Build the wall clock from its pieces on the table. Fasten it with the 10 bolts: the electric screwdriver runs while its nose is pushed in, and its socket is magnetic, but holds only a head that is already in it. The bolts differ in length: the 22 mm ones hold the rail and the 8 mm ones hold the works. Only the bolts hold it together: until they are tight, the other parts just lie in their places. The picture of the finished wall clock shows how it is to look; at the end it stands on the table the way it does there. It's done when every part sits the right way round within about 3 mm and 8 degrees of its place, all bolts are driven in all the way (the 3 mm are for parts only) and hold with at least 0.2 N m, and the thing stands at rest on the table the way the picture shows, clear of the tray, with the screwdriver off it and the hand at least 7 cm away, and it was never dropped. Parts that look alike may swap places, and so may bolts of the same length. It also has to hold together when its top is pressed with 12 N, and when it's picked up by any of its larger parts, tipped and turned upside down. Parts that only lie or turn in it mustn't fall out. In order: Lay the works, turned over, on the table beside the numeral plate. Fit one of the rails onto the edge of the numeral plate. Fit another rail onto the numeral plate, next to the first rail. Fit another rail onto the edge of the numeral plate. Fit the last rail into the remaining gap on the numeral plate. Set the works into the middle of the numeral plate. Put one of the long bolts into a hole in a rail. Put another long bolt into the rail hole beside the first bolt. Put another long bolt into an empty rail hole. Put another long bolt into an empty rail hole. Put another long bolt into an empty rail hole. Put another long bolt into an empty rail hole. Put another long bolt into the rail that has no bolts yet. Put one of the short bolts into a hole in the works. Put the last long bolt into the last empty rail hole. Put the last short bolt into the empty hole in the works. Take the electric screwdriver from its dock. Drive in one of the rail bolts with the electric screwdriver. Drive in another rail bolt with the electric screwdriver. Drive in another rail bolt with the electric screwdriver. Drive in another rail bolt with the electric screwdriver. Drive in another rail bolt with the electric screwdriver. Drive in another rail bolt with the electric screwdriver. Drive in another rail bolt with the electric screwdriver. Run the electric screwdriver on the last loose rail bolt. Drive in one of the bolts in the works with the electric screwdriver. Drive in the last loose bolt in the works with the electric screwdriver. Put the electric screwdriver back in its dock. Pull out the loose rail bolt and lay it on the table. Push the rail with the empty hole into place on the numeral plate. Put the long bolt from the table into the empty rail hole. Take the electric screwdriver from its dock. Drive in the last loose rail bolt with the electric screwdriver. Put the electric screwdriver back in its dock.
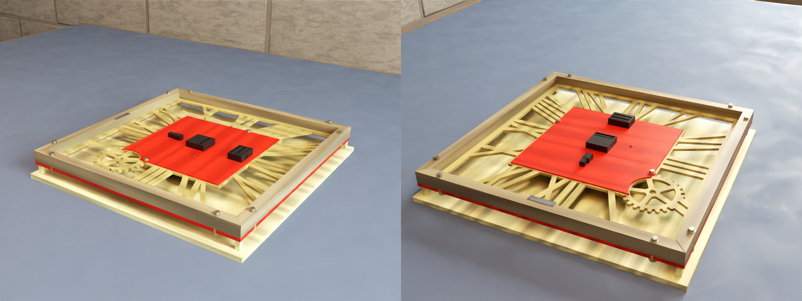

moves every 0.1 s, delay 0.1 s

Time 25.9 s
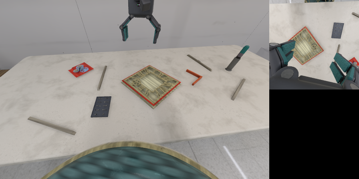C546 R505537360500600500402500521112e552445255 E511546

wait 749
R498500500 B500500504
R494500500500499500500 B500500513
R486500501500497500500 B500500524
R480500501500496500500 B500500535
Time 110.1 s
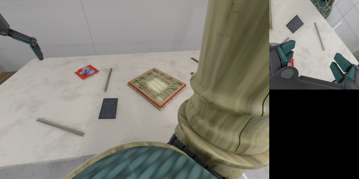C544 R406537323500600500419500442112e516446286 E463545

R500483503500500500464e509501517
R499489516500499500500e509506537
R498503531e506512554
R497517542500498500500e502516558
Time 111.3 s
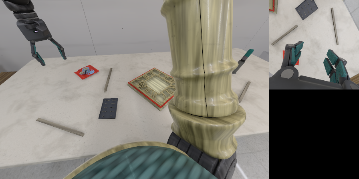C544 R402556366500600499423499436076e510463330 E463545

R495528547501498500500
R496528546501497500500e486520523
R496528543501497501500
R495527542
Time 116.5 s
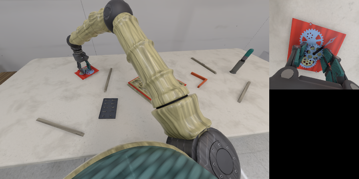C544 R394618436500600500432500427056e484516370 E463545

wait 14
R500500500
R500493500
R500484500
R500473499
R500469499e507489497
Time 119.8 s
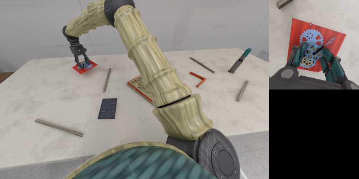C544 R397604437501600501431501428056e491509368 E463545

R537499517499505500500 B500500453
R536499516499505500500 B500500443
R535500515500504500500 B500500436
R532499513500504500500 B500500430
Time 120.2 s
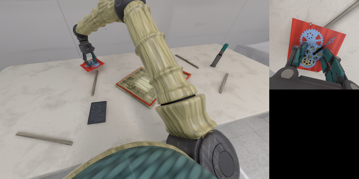C544 R413604444501600500426500433056e504506371 E463545

R526499510500503500500e520496505 B500500425
R521498508501503500500 B500500421
R516499505 B500500420
R509499502500501499500 B500500421
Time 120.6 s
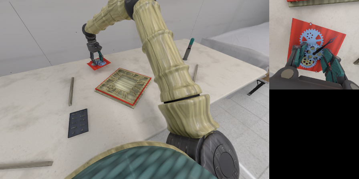C544 R423604449500600500423500437056e511504372 E463545

R501499500 B500500424
R495499498 B500500428
R489499495500499500500 B500500434
R483499493500498500500 B500500441
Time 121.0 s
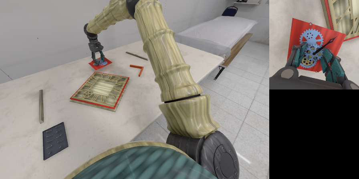C544 R423604449501600500423501437056e509505372 E463545

R477500490501497500500 B500500450
R471500488501496500500 B500500460
R467499486500496500500 B500500471
R464499484500496500500e477508496 B500500482
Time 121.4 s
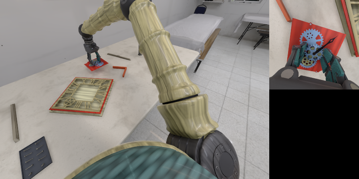C544 R413604445500600500426500433056e498507370 E463545

R462500482500495500500 B498500493
R464500482501495500500 B489500499
R472499485501496500500 B475500500
R485496489 B461500500
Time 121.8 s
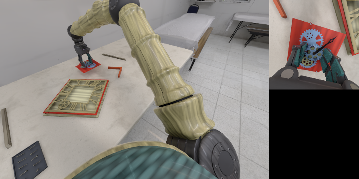C544 R398605437501600500431501428056e489510365 E463545

R495496494500499501500 B454500500
R498497497 B456500500
B465500500
R499502501 B479500500
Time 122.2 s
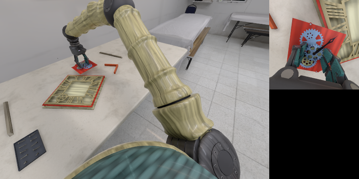C544 R394604436500600500432500427056e486510366 E463545

hold
hold
hold
hold
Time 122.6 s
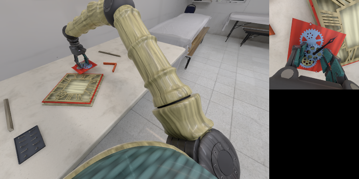C544 R394605436500600500432500427056e486510367 E463545

hold
hold
R499500500
R500499500
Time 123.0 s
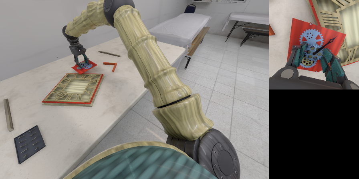C544 R394604436500600500432500427056e486510367 E463545

hold
hold
hold
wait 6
R500497499
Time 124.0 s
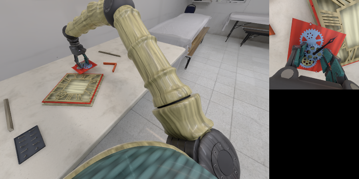C544 R394604436500600500432500427056e486510367 E463545

R500488499
R500478499500498500500
R504473495500493500500
R508476490500487500500
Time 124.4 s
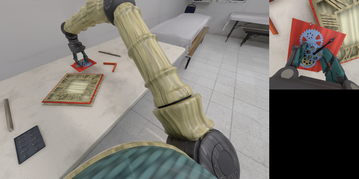C544 R395597435500600500435500424056e488507366 E463545

R510486486500483500500
R511497484499482499500
R511503484499482499500
R511503484499481500500
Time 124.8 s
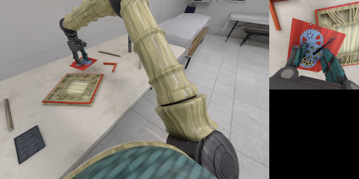C544 R399594429501600500457500410056e495501365 E463545

R510501484500481500500e519494504
R510501485500481500500
R509501485499481500500
R510500485499481500500
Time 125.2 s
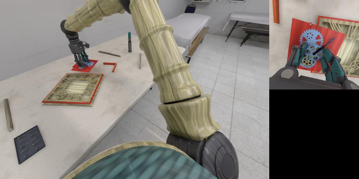C544 R403595422500600500485500401056e503498366 E463545

R511500484500481500500
R512501484500481500500
R512502484499481500500
R511501484499481499500
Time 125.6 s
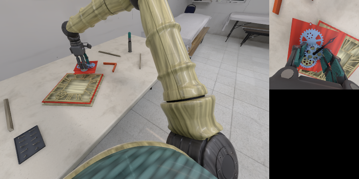C544 R408595415500600500514500401056e510495367 E463545

R510501484500481499500e517499504
R510501484500482500500
R511502485499482500500
R511502484499481500500
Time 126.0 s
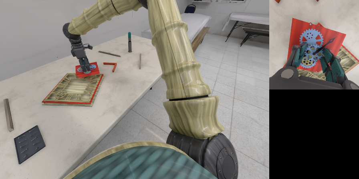C544 R413596408500600500541500409056e517495368 E463545

R511502484499481500500
R511501485500481500500
R511501485500481500500
R510502484500481500500
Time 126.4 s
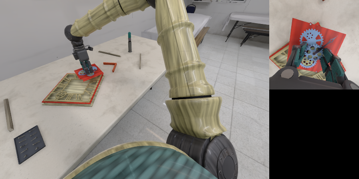C544 R417597402500600500566500425056e524495369 E463545

R509502485499482499500e514504505
R509501486499482499500
R510501485499481500500
R511501484500481500500
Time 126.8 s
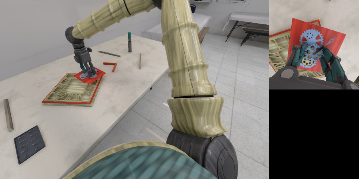C544 R422598395501600500584499446056e531496371 E463545

R511501483500481500500
R511501484500481500500
R512502483499481500500e516505505
R512503483499482500500
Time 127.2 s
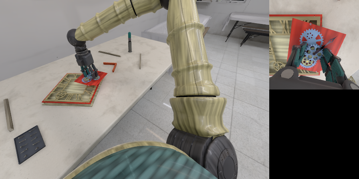C544 R427599388500600500596500472056e537497372 E463545

R512510485500483500500
R510516488500485499500
R505520493499491499500
R501518498499496500500e499511507
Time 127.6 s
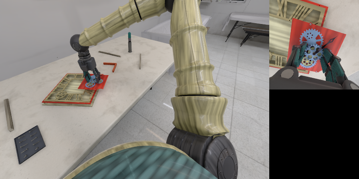C544 R430605383501600500600499493056e540499374 E463545

R500511500
hold
hold
hold
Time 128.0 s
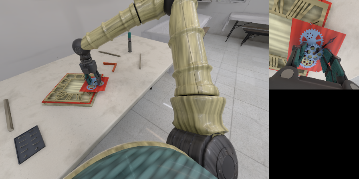C544 R431608383501600499600499494056e540501375 E463545

hold
hold
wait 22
R498504500501501499500
R497508501501502498500
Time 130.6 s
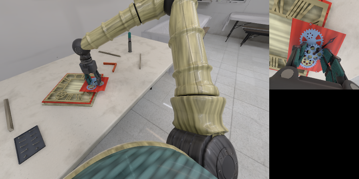C544 R430608383501600500600499493056e539501375 E463545

R497509500500501497500
R498506500
R499503499
R500501499500500500515
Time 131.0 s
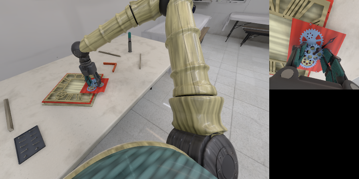C544 R430611383504600499600496492056e536502375 E463545

R500500499500500500507
hold
hold
hold
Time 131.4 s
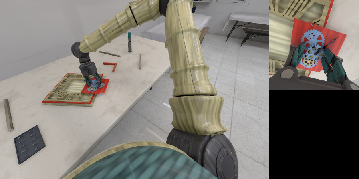C544 R430611383504600499600496492063e536502375 E463545

hold
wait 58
R500494500
R500485500
R501476500501503501461
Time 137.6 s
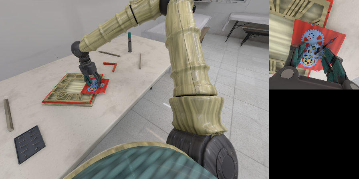C544 R430609383504600499600496492063e536500374 E463545

R502470500501506503500e516490493
R505474500500513506500
R509489500499521510500
R511499499498527512500
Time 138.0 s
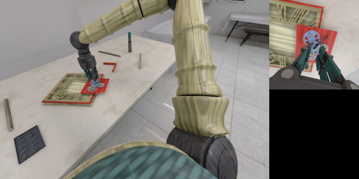C544 R432599383495600500596505473024e546496372 E463545

R512502498497528513500e535498496
R511501498496528514500
R512501498495528514500
R512501499493527513500e535501494
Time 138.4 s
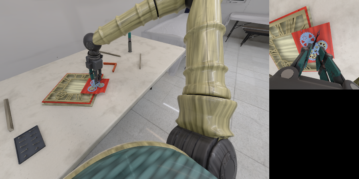C544 R437600382475597501574520435024e560495369 E463545

R513500499492527513500
R513500500491527513500
R512500500489526514500e533505494
R510501499488525514500
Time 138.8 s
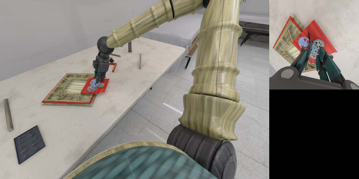C544 R442600382456590502538521410024e575496366 E463545

R511502499487525514500
R511501498485524514500e528506493
R511501498484523514500
R512503500483522513500
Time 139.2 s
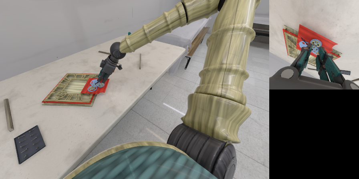C544 R447601382439579503499504400024e586498362 E463545

R512503500482521513500
R513502500481520514500
R513501499480520514500
R512502499479519514500
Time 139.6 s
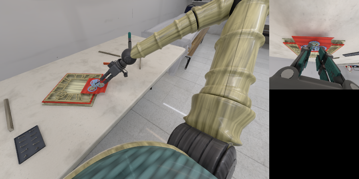C544 R452602382425566504471473408024e597503359 E463545

R512502499479517514500
R513502499478516514500
R513501499476515514500
R512500499476513514500
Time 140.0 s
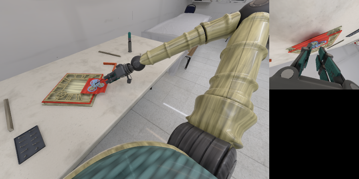C544 R458602381412547505461434436024e614520359 E463545

R512500499476512514500
R513500499475511514500
R512500499475510514500
R510501499478508513500
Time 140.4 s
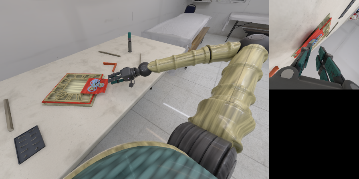C544 R463603381405532506468411467024e631550356 E463545

R507501500485505509500
R504502500490502506500
R502501499492501505500
R502502499492502504500
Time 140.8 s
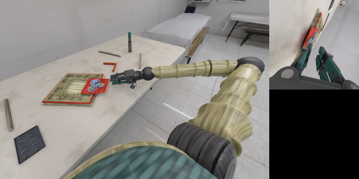C544 R466603381403522505477404486024e637568352 E463545

R503501499492502504500
R502501499492502504500
R500503499495501503500
R497505500498500502500
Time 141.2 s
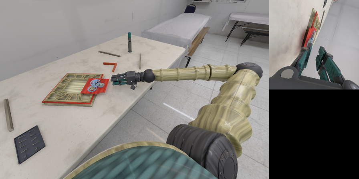C544 R466604381402518506482402497024e638572351 E463545

R495506500499500501500
R495506499498500501500
R495506499
R495506499499500501500
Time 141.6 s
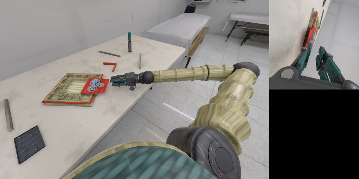C544 R464607381402516506483401499024e636572353 E463545

R495506500499501501500e495500505
R495507500
R495507500499500501500
R492512499
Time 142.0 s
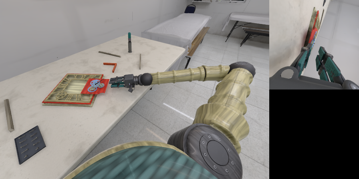C544 R462611381401515506485401501024e634573356 E463545

R491514500
R493510500
R497503500
hold
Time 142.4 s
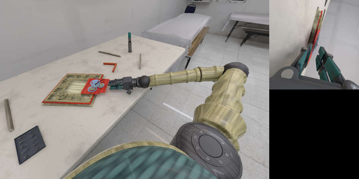C544 R460615381401515506485401501024e631576358 E463545

hold
hold
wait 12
R497502499500500500494e497498503
R490505499
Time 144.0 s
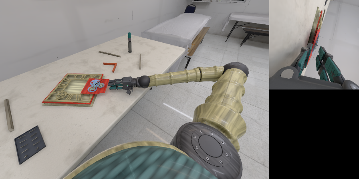C544 R459616381401515506485401501018e631576359 E463545

R485507500e487504512
R485507500
R487504501
R489503501
